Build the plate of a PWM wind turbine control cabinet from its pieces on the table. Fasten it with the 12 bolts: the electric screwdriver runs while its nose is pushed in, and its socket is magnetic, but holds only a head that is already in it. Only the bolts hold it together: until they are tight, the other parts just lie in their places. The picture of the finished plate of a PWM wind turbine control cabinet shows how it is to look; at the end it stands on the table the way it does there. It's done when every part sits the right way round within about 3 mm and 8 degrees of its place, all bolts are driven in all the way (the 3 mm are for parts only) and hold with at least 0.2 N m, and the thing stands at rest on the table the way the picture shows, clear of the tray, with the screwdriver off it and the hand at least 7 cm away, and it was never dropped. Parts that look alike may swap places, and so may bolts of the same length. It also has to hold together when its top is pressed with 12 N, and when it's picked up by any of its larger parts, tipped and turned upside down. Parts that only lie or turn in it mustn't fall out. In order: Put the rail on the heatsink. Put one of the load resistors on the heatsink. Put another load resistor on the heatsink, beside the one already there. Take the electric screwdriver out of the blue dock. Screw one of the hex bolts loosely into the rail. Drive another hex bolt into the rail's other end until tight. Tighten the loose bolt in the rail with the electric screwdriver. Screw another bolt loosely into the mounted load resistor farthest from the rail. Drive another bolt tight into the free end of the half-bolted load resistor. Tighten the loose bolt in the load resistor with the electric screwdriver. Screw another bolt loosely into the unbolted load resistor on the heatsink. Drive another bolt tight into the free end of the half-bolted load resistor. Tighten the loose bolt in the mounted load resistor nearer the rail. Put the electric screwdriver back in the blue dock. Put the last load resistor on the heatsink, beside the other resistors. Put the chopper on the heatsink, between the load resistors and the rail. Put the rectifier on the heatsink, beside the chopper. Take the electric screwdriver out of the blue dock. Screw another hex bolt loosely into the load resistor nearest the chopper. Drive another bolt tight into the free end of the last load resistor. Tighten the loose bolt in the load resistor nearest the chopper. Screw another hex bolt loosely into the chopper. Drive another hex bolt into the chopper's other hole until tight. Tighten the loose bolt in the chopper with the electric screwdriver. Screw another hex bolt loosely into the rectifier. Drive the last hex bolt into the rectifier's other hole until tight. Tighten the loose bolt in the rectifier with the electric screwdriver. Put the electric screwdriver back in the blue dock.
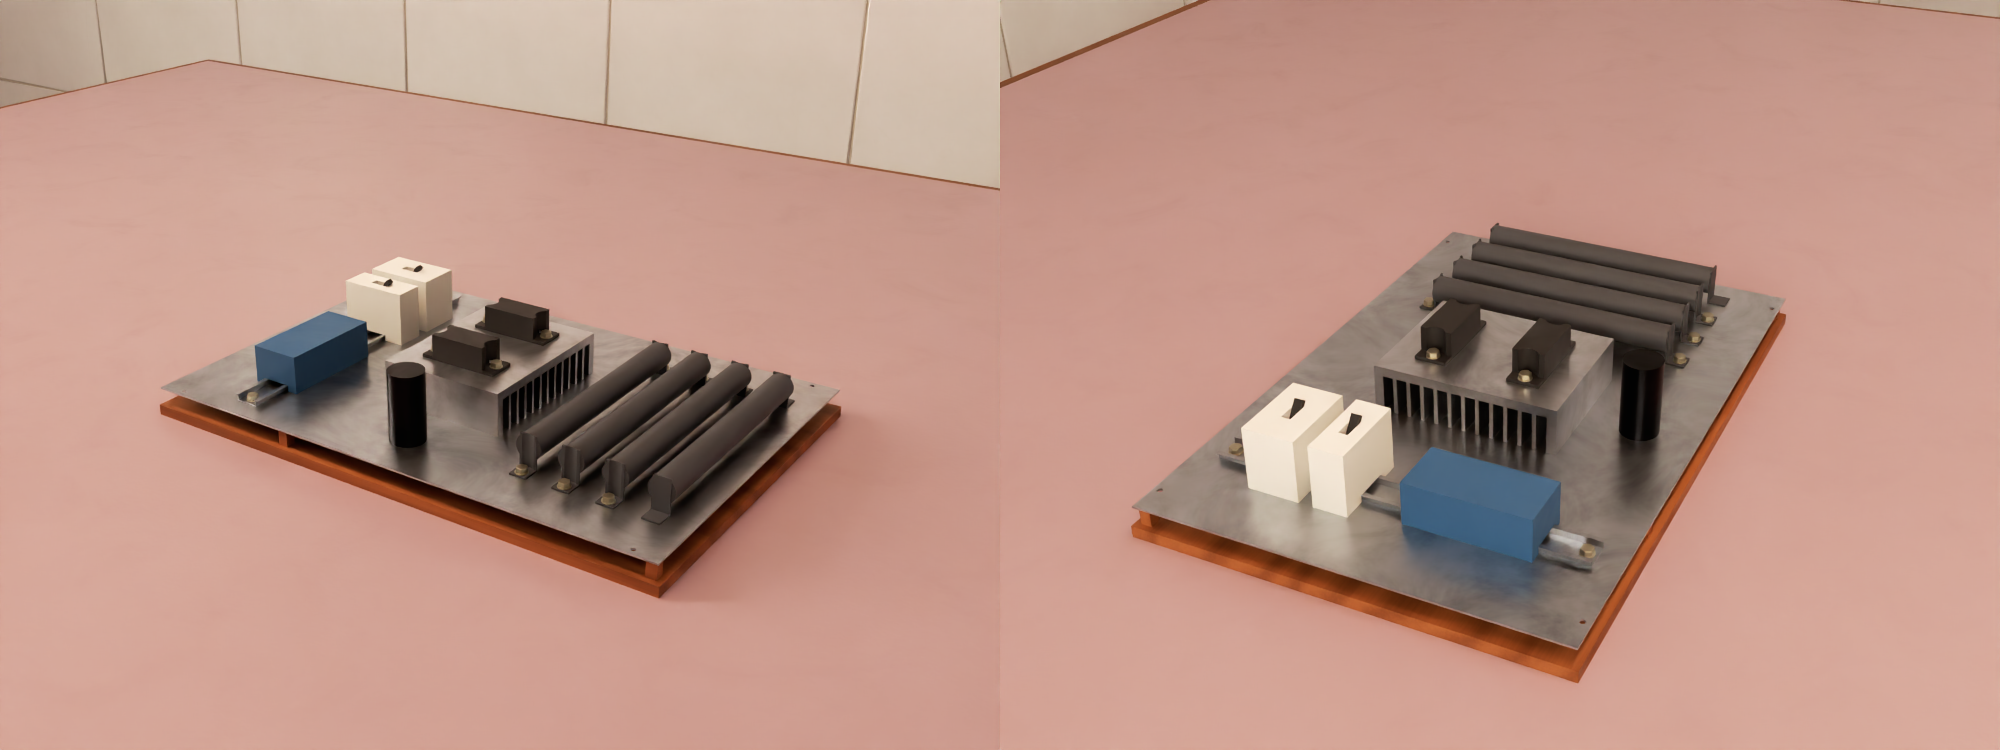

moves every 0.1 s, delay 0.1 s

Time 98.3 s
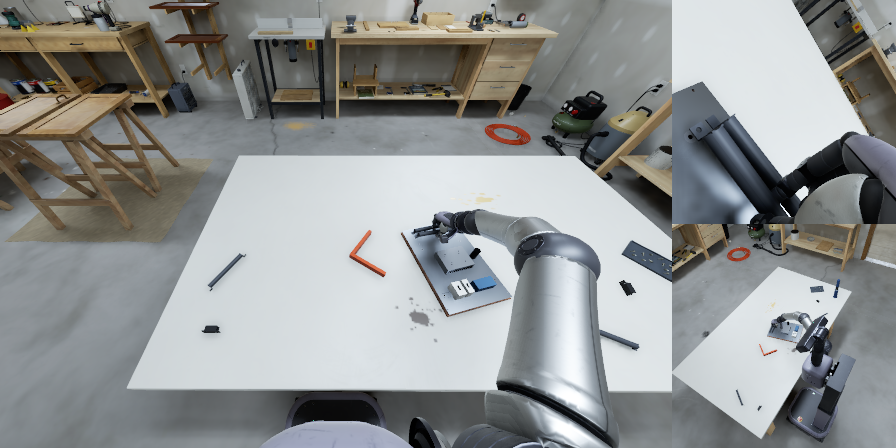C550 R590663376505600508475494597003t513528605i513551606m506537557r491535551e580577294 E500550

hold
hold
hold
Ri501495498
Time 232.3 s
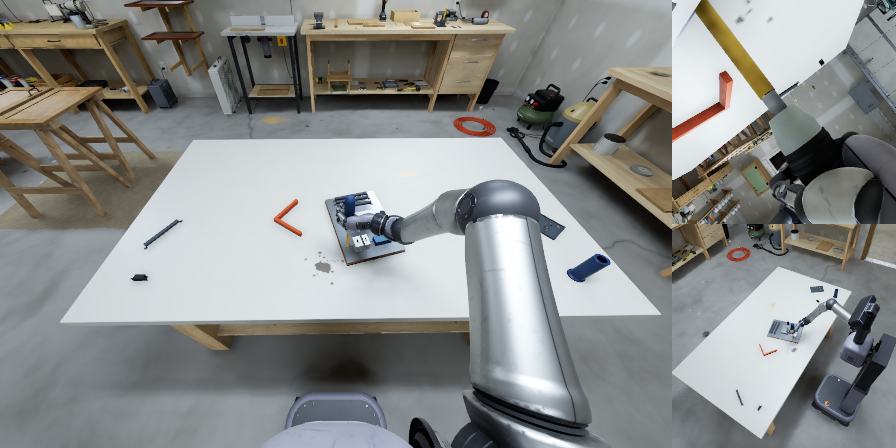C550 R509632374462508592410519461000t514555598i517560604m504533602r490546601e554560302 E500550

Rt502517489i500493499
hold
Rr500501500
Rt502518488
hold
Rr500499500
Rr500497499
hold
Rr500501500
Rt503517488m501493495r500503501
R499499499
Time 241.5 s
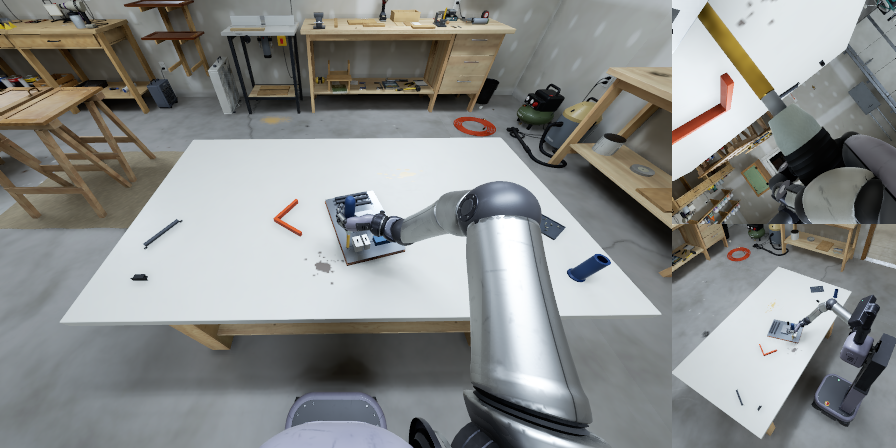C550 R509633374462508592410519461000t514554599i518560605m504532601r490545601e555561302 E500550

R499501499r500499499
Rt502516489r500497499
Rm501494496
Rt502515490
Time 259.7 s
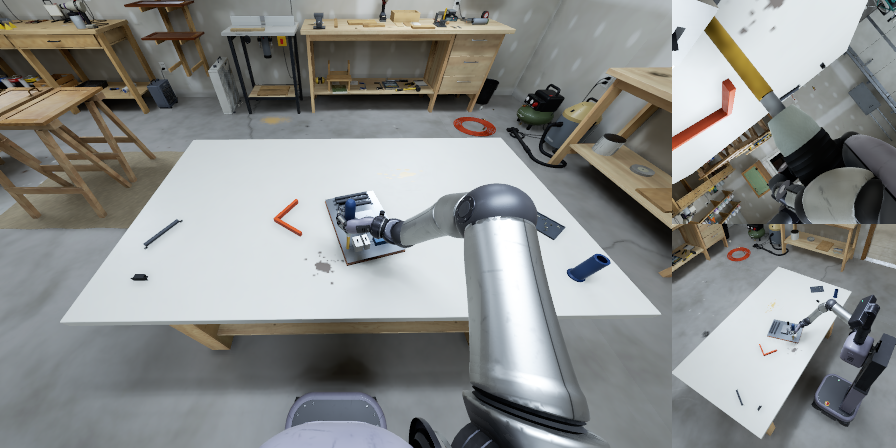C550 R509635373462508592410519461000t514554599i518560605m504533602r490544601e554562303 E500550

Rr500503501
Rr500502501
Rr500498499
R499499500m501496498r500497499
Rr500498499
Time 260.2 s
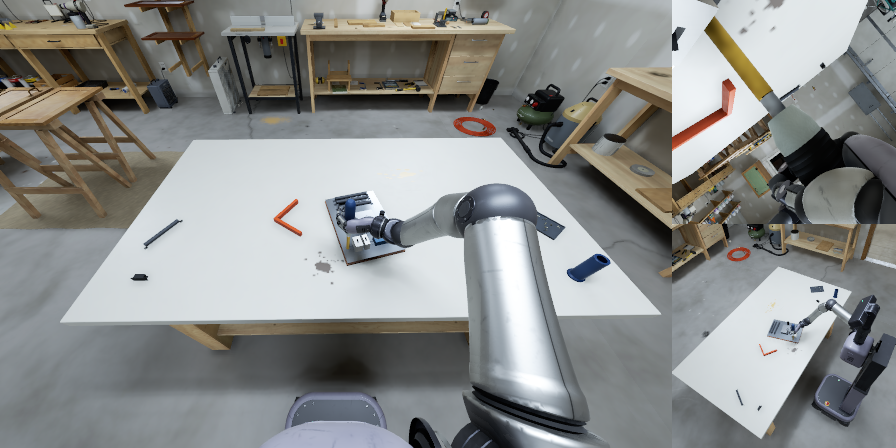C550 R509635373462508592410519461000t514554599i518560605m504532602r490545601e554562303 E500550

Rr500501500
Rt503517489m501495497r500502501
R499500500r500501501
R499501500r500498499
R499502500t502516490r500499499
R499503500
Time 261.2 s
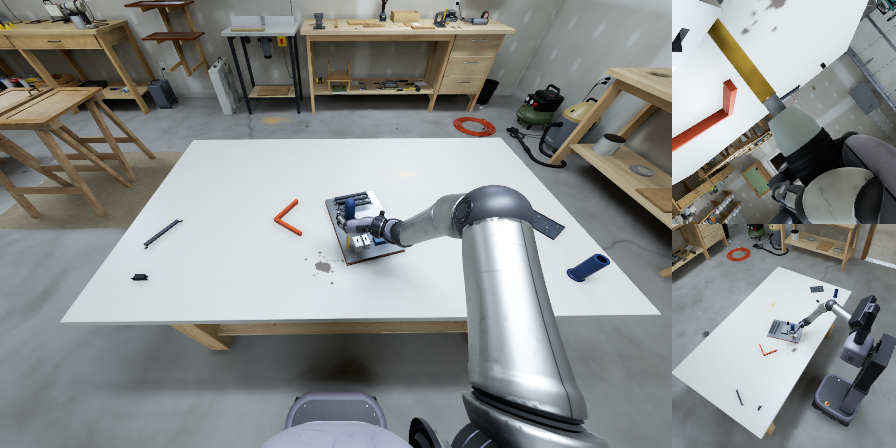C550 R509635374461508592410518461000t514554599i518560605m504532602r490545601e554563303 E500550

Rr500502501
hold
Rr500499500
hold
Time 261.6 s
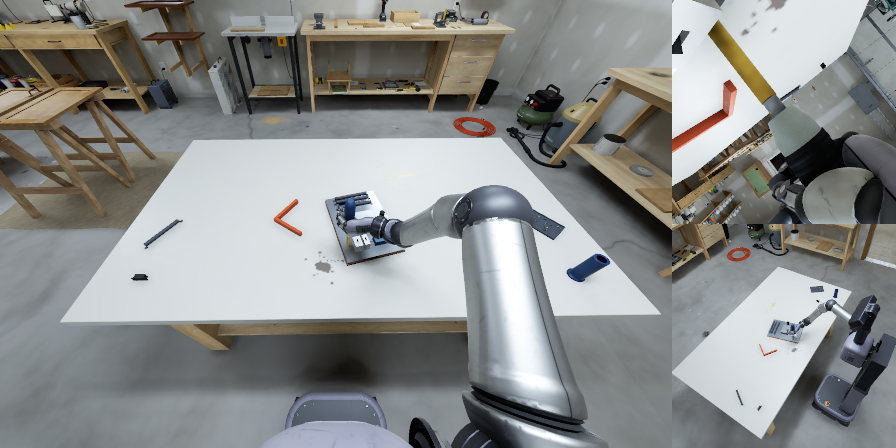C550 R509636374461508592410518461000t514554598i518560605m504532602r489546602e554563303 E500550

hold
Rr500501500
Rr500502501
hold
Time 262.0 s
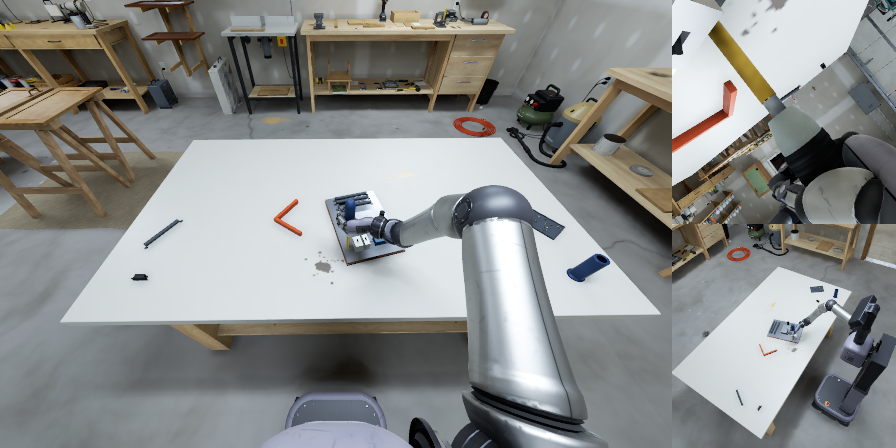C550 R509636374461508592410518461000t514554598i518560605m504532602r489545601e554563303 E500550

Rr500499500
Rr500499499
hold
Rr500501500
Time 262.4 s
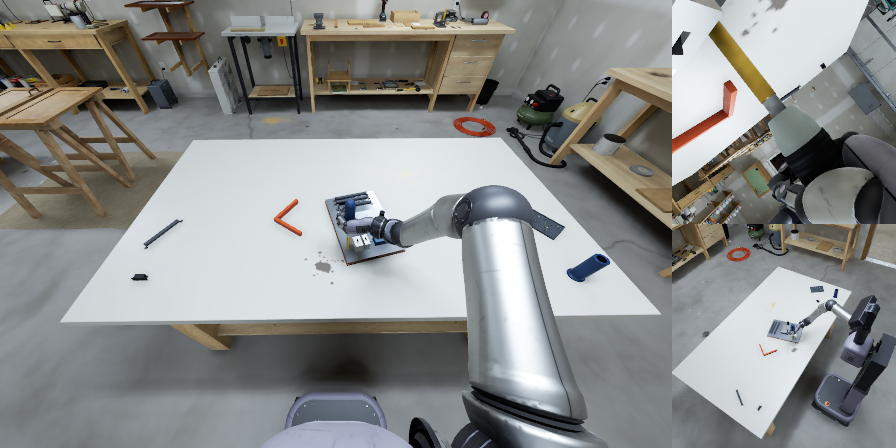C550 R509636374461508592410518461000t514554598i518560605m504532602r489545601e554563303 E500550

Rr500499500
hold
hold
Rr500501500
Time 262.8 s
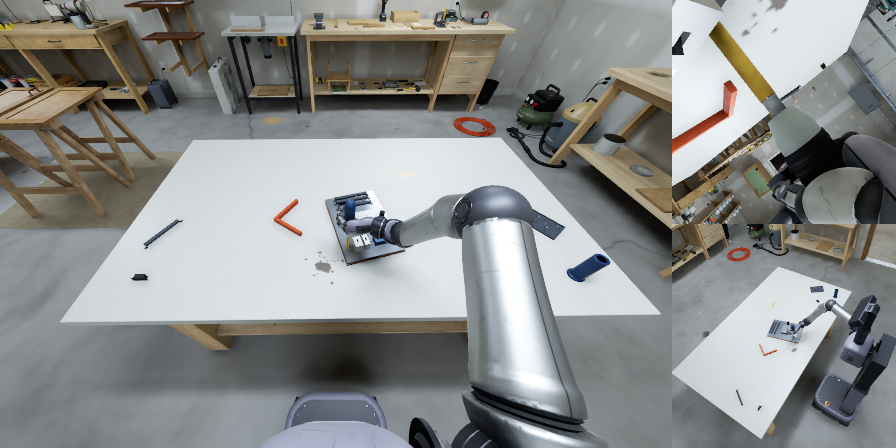C550 R509636374461508592410518461000t514554598i518560605m504532602r489545601e554563303 E500550

Rr500502501
hold
Rr500499500
Rr500499499
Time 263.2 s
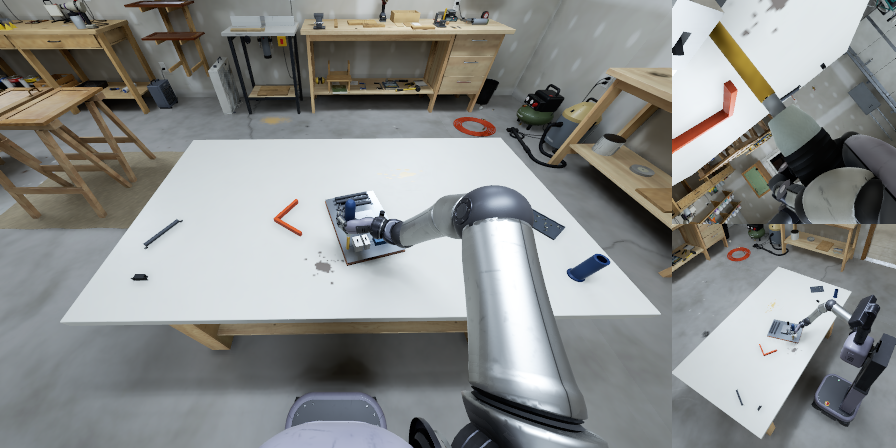C550 R509636374461508592410518461000t514554598i518560605m504532602r489546602e554563303 E500550

Rr500500499
Rr500501500
Rr500499500
Rr501497499
Rr501498499
Rr500501500
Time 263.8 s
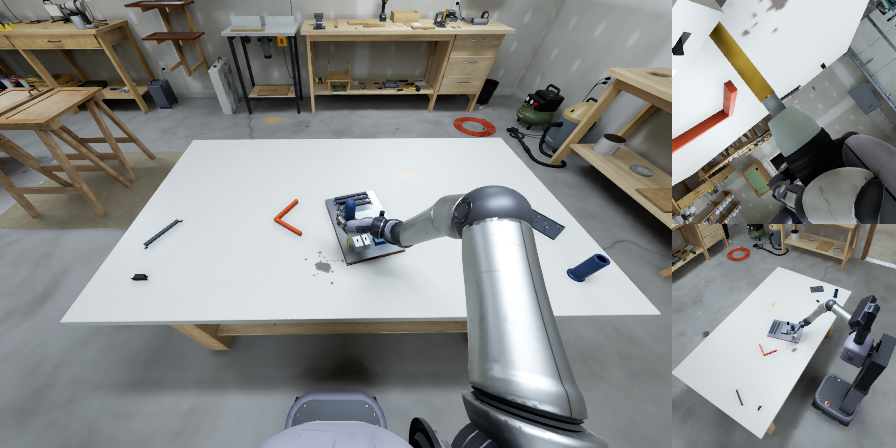C550 R509636374461508592410518461000t514554598i518560605m504532602r490545601e554563303 E500550

hold
Rr500500501
Rr500498499
Rr500498499
Rr500501500
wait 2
Rr500498500
Rr500498499
hold
Rr500503501
Rr500502501
Rr500501501
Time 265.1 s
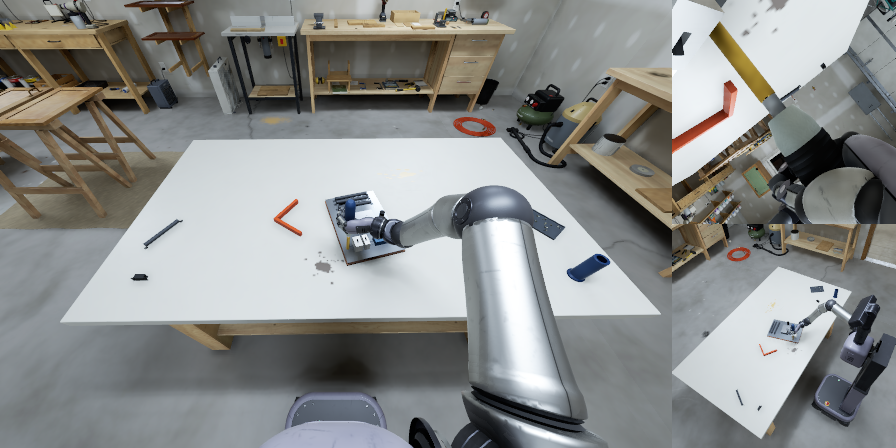C550 R509636374461508592410518461000t514554598i518560605m504532602r490544600e554563303 E500550

Rr500498499
hold
R500500499r500501500
R499498499r500501501
R499495498
R499490498r500498499
R499484499r500500499
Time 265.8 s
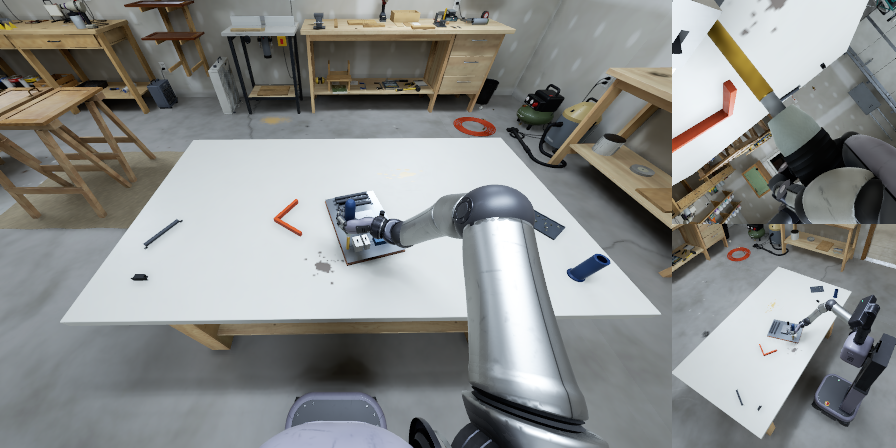C550 R509635373462508592410519461000t514554598i518560605m504532602r490545602e554562303 E500550

R499476499r500501500
R499470498r500501501
R500470499r500499500
R500475500r500497499
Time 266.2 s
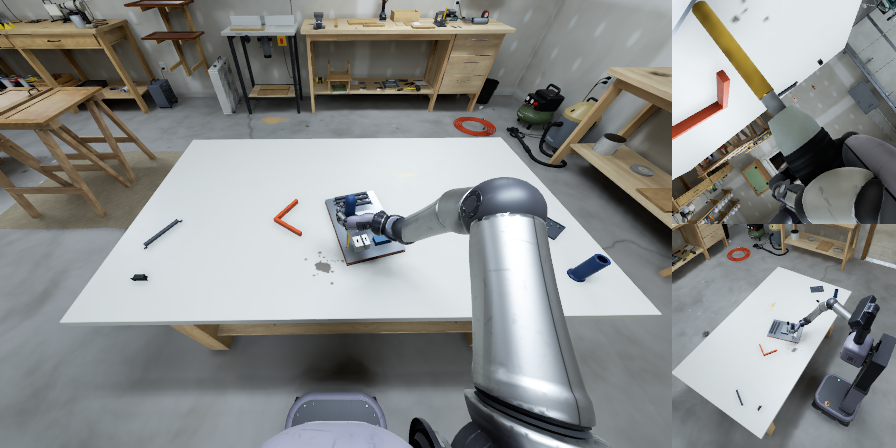C550 R509630373462508592410519461000t514554598i518560605m504532602r490546601e555558301 E500550

R500484499r500499500
R499491497r500501501
R499495491r500503501
R499497481r500503501
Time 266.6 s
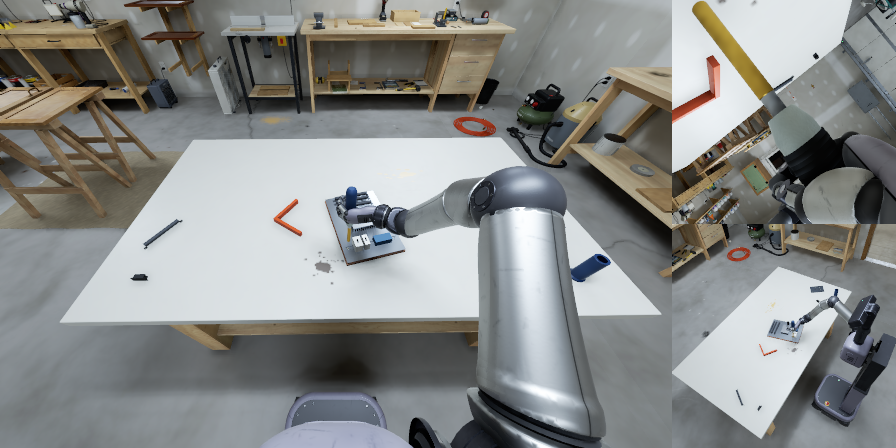C550 R509624373462508592410519461000t514554598i518560605m504532602r490544601e555553299 E500550

R499497468
R499498454r500498499e515483488
R499498449
R499499451
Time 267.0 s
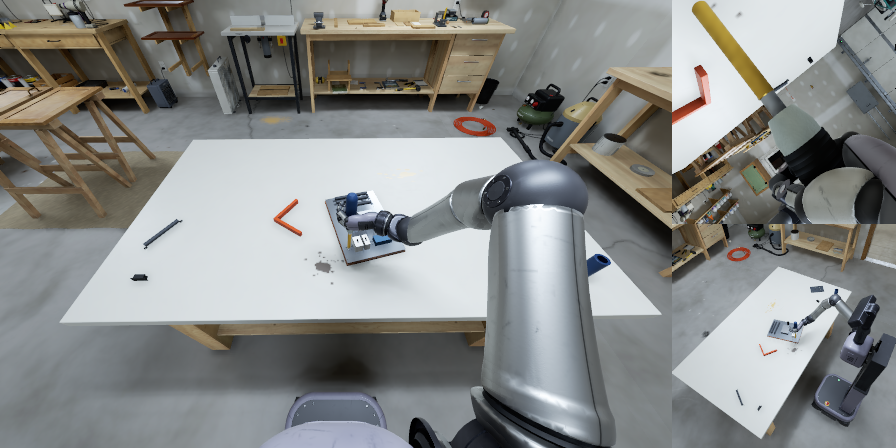C550 R509623365462508592410519461000t514554598i518560605m504532602r490547602e557549297 E500550

R499498462
R498499475
R498499487r500501500
hold
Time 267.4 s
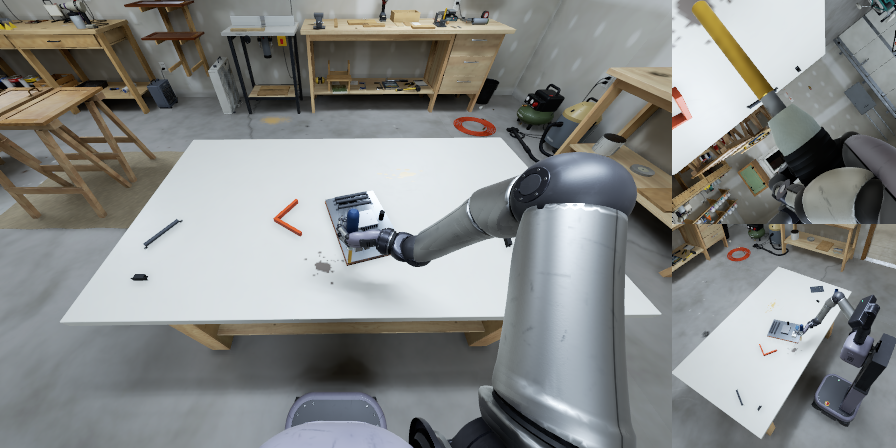C550 R509623352462507592410519461000t514554598i518560605m504532602r490545601e561545294 E500550

R499499497r500499500
hold
Rr500498499
Rr500502501
hold
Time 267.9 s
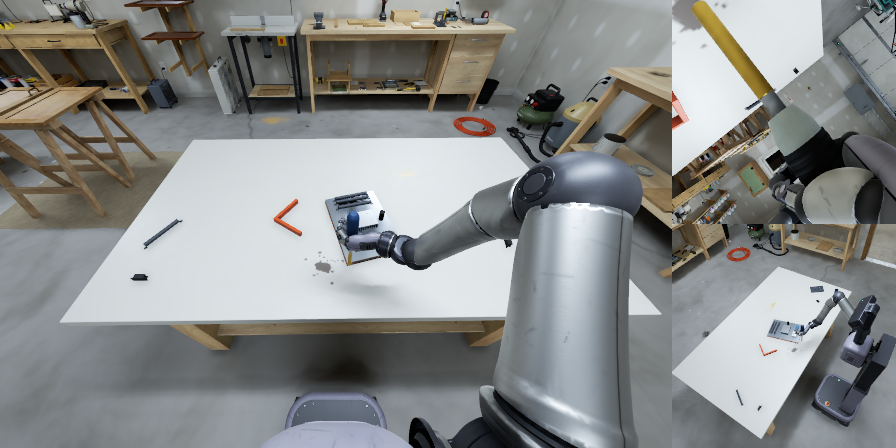C550 R509623351462507592410519461000t514554598i518560605m504532602r490544601e561544294 E500550

Rr500502501
Rr500499500 B501497500
B503491500
B506483500
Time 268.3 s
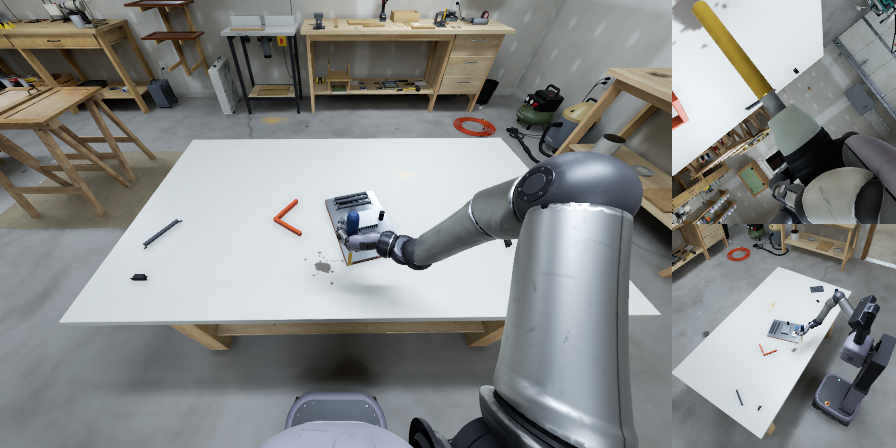C550 R509623351462507592410519461000t514554598i518560605m504532602r490545602e561544294 E500550

Rr500502500 B509474500
Rr500503501 B512467500
Rr500502500 B514460500
Rr500498499 B516454500
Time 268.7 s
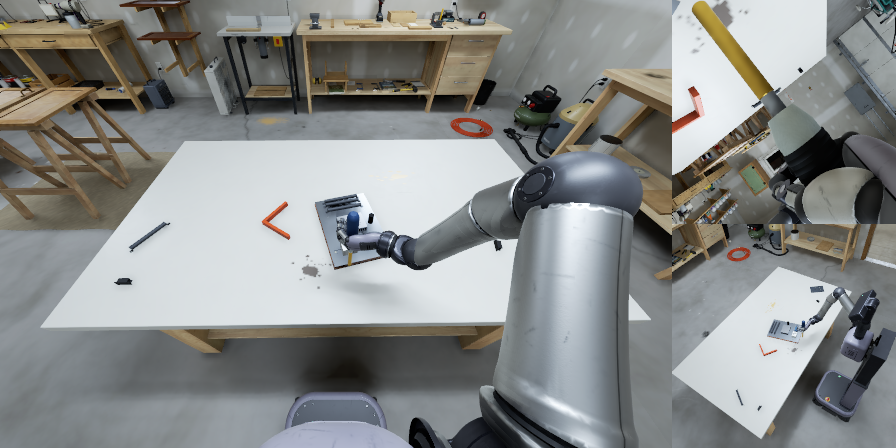C550 R509623351462507592410519461000t514554598i518560605m504532602r490547602e559544293 E500550

B518449500
Rr500497499 B520445500
B522440500
B523437500
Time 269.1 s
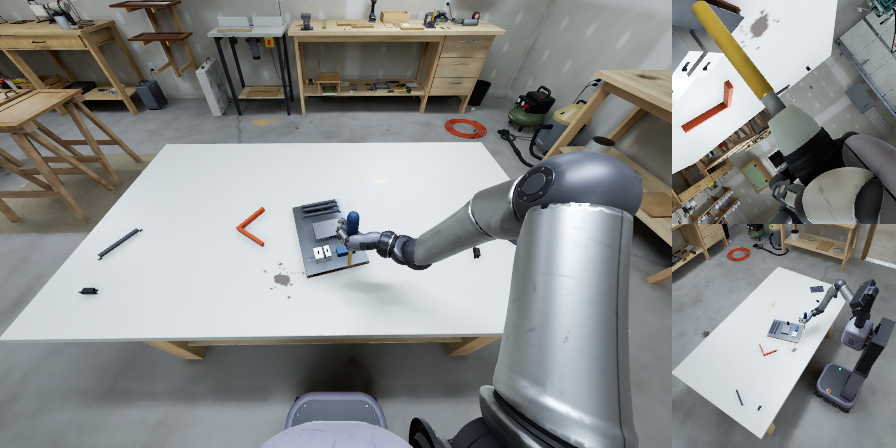C550 R509623351462507592410519461000t514554598i518560605m504532602r490544601e558544293 E500550

Rr500502501 B523435500
B523434500
B523433500
Rr500499500 B523434500
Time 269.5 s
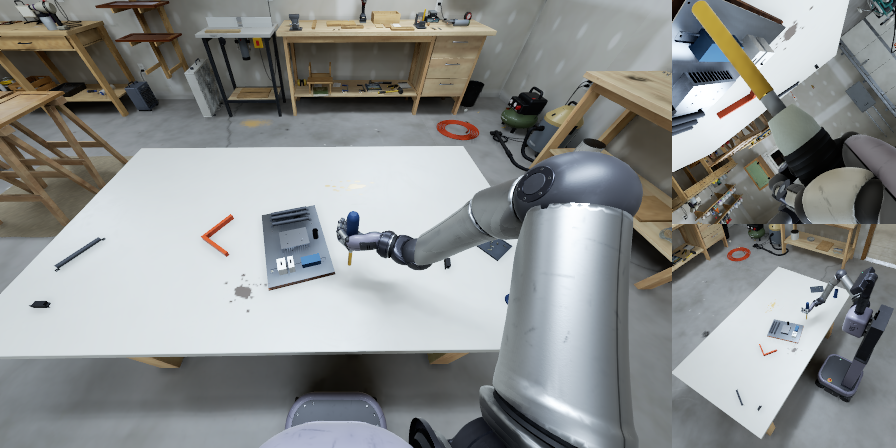C550 R509623351462507592410519461000t514554598i518560605m504532602r490546602e558544293 E500550

B523436500
B522439499
Rr500502500 B521442499
Rr500503501 B519446500
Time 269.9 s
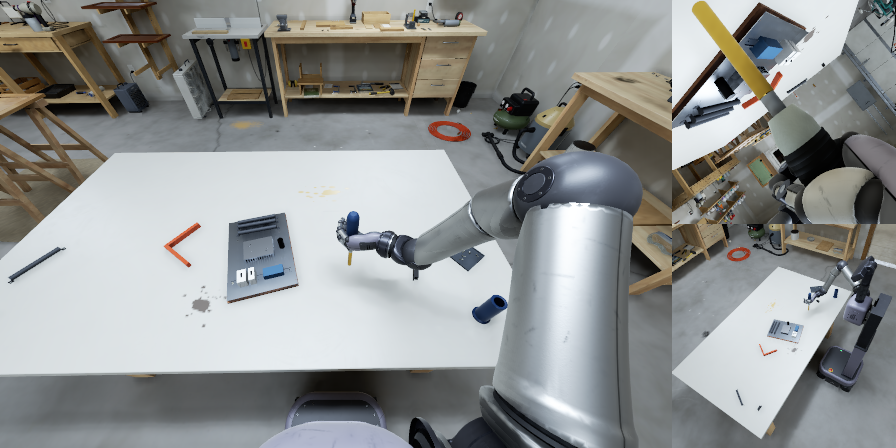C550 R509623351462507592410519461000t514554598i518560605m504532602r490545601e558544292 E500550

B517452500
Rr500498499 B515458500
B513464500
B510471500
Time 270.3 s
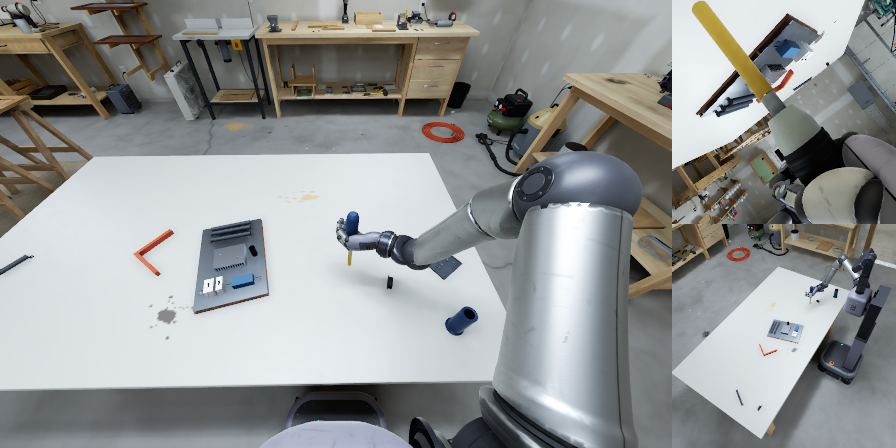C550 R509623351461507592410519461000t514554598i518560605m504532602r490546602e558544293 E500550

B508479500
B505487500
B502494500
hold
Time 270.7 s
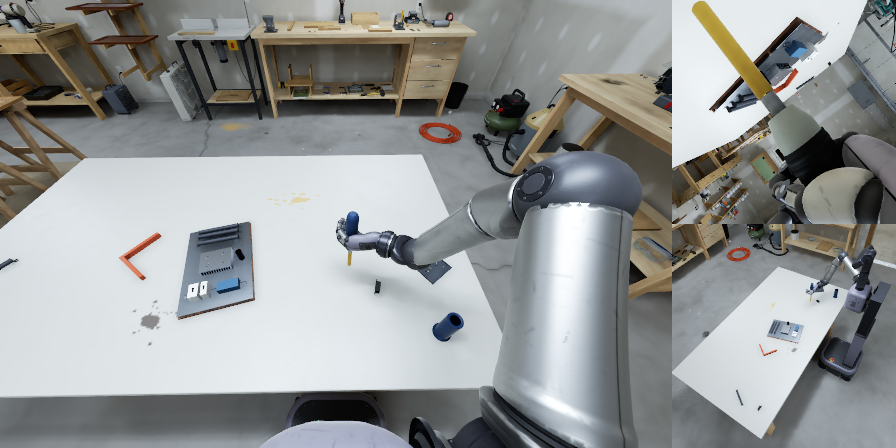C550 R508623350461507592410518461000t514554598i518560605m504532602r490545601e560544293 E500550

hold
hold
hold
hold
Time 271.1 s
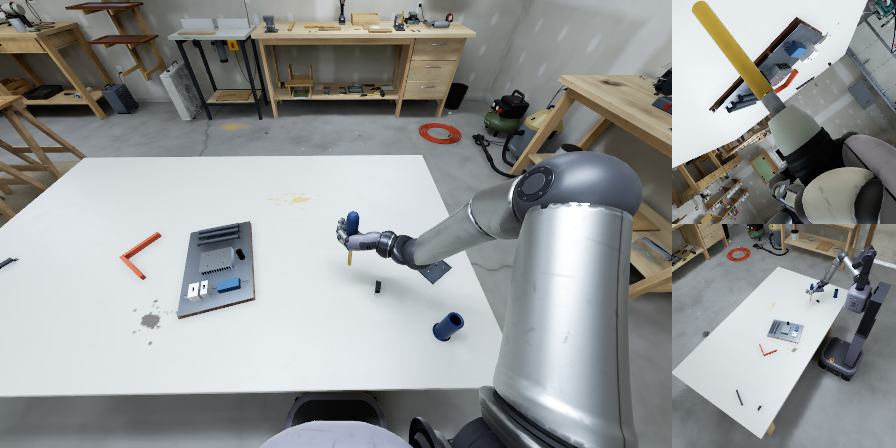C550 R509623351462507592410519461000t514554598i518560605m504532602r490545601e561544294 E500550

hold
hold
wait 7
Re517506497
Re534513493
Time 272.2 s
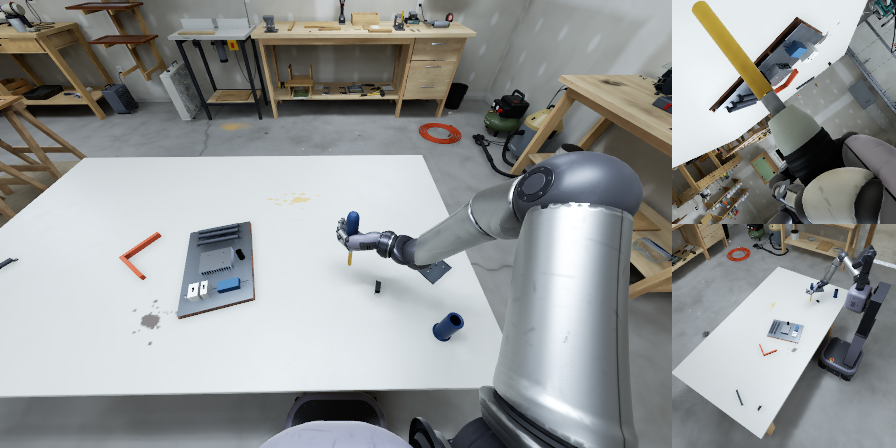C550 R509623351462507592410519461000t514554598i518560605m504532602r490545601e561544294 E500550

Re546521489
Re549525486
Re547529485
R499498499e543532484
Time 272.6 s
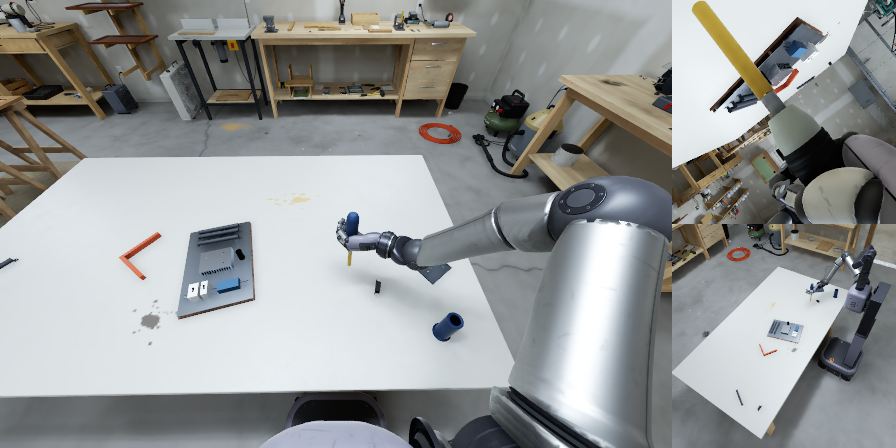C550 R509623351462507592410518461000t514554598i518560605m504532602r490544601e573550291 E500550

Re539534483
Re534534483
hold
Re513515492
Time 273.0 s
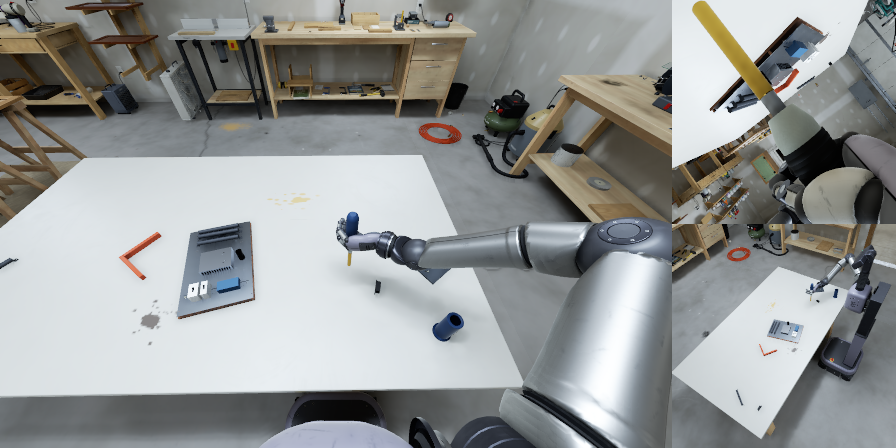C550 R509623351462507592410519461000t514554598i518560605m504532602r490544601e586560286 E500550

R499498499
hold
hold
hold
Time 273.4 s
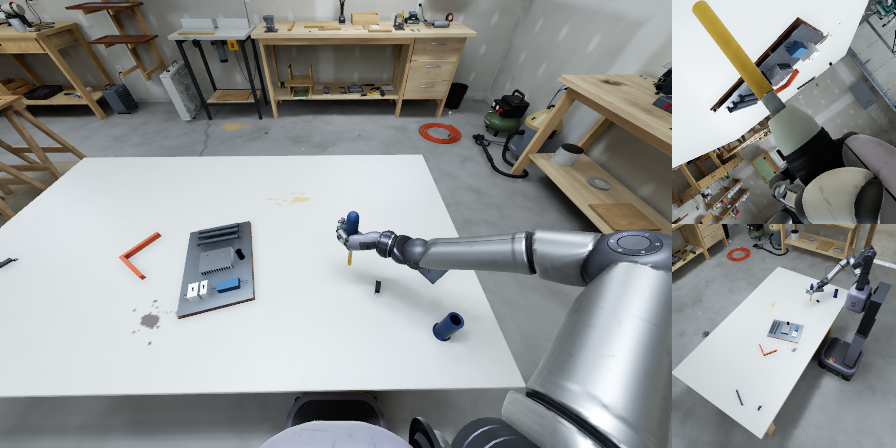C550 R509623351462507592410519461000t514554598i518560605m504532602r490544601e589564284 E500550

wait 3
R500499500
R503500500499503499500
R507501501498507499500
R512502502497513499500
R518503503495518498500
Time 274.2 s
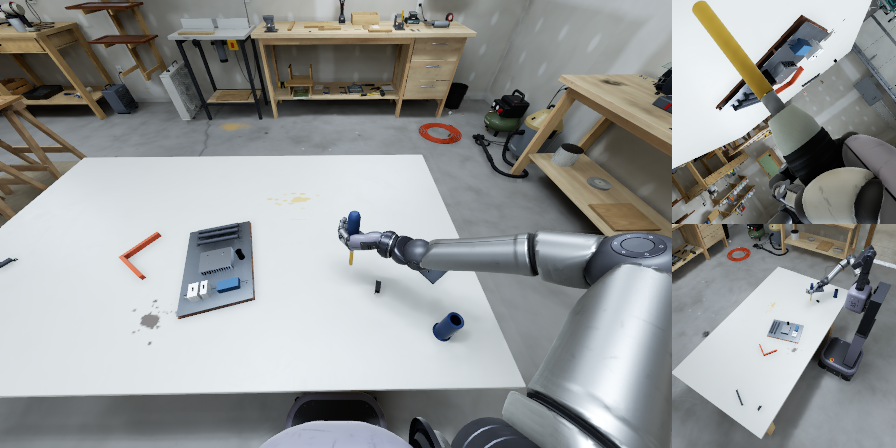C550 R511623351466508594408519465000t514554598i518560605m504532602r490544601e590564283 E500550

R523503503494521497500
R526504503493523497500
R527504503493525497500
R527505504493526496500
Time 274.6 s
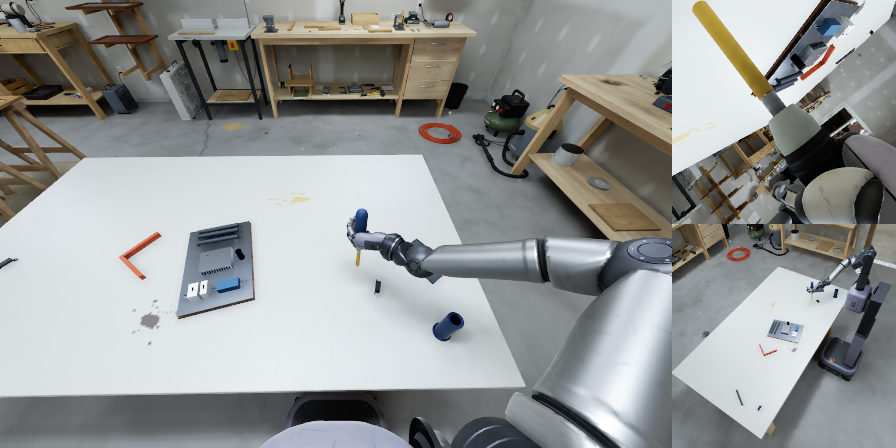C550 R519625353488514598403519485000t514554598i518560605m504532602r490544601e592563281 E500550

R528506505493526496500e488481506
R530507505493526496500
R530506506493526496500
R529505506493526496500
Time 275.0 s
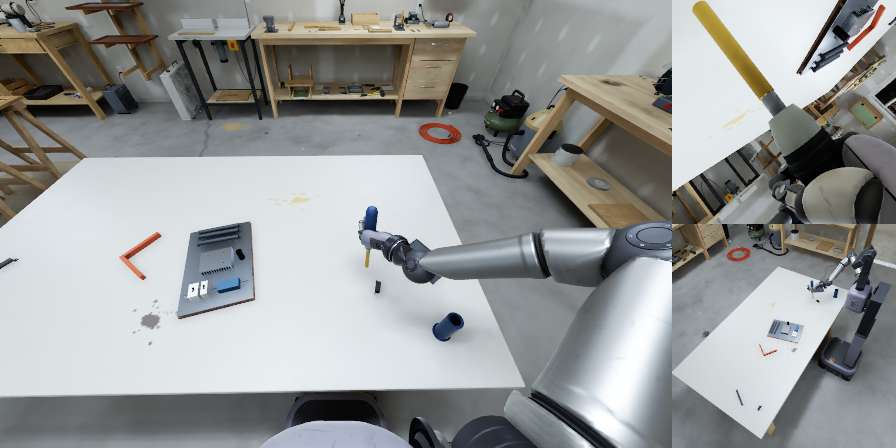C550 R529627354516521596403523511000t514555598i518560605m504532602r490544601e589558283 E500550

R528505506493526497500
R527504506494526498500
R527504506494526499500e484492509
R527504507494526500500i499493499
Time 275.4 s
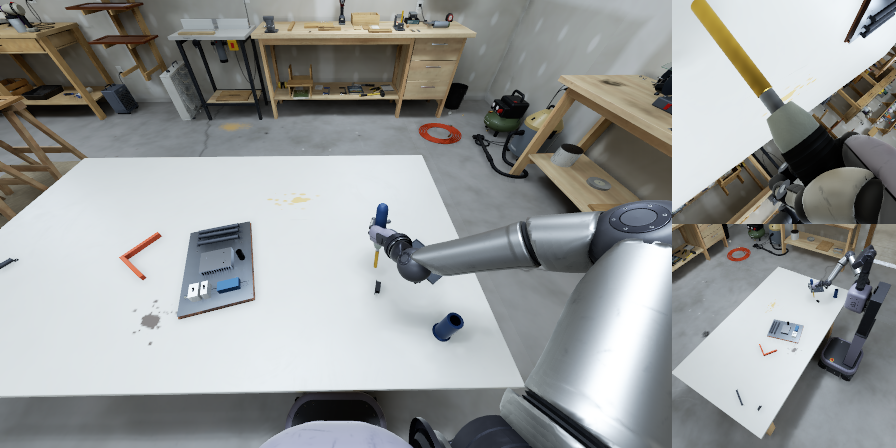C550 R539630356543527586411527536000t514554598i518560605m504532602r490544601e583553286 E500550

R527504507493526501500
R527505508493526502500
R527505508494526503500e489500507
R527506509494525503500
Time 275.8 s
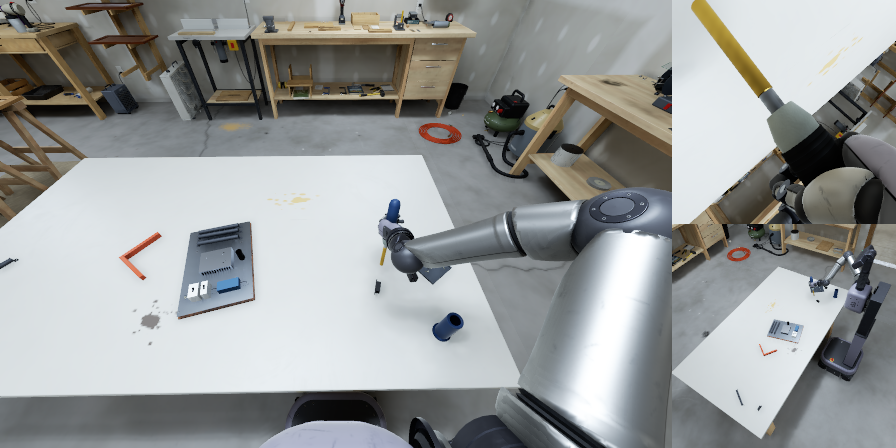C550 R548632358565533569424530557000t514555598i517560605m504532602r490544601e579551288 E500550

R527506509494525503500
R527505509494525503500
R527505508494526503500t502516489
R528504508494526504500e493505507
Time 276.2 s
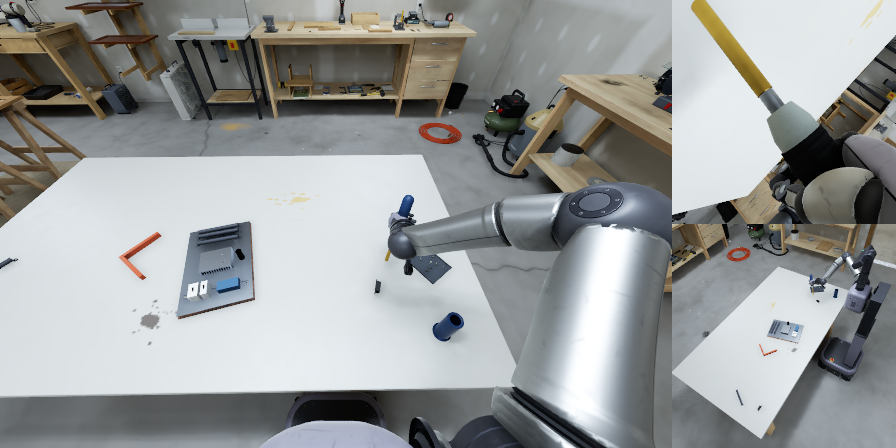C550 R558634361580539546441532574000t514555598i517560605m504532602r490544601e575552291 E500550

R529504508494525504500
R529504508494525504500t502515490
R525503507495522503500t502514491i500492498
R520502505495518502500
